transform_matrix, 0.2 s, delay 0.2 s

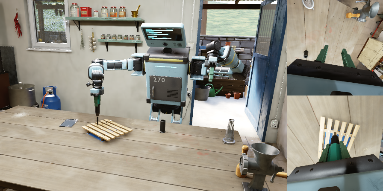R 467 -428 203, 0 -1 -100, -100 7 0, 29. L 456 331 441, 42 0 -91, 91 0 42, 44. Base. Camera 1877 246 691, -94 -22 -26, -24 97 3
right matrix: -0.066 -0.998 -0.001 0.467 -0.998 0.066 -0.012 -0.428 0.012 0.000 -1.000 0.203; gripper: 0.029
left matrix: 0.002 0.907 0.422 0.456 1.000 -0.002 -0.002 0.331 -0.001 0.422 -0.907 0.441; gripper: 0.044
base: 0.000 0.000 0.000

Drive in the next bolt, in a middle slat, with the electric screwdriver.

right matrix: -0.066 -0.998 0.002 0.467 -0.998 0.066 0.000 -0.428 0.000 -0.002 -1.000 0.193; gripper: 0.000
left matrix: 0.002 0.907 0.421 0.457 1.000 -0.002 -0.001 0.330 0.000 0.421 -0.907 0.441
